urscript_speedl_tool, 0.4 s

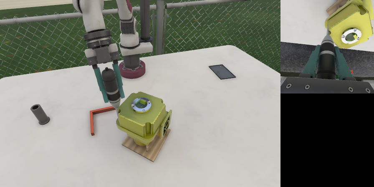R -86 296 335, 17 91 -39, 95 -4 31, 35. Camera 561, -2 65 76, 100 4 0

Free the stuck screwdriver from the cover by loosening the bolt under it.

speedl(in_tool([0.000, 0.000, 0.000, 0.00, 0.00, 0.00]), a=5)
rq_move(255)
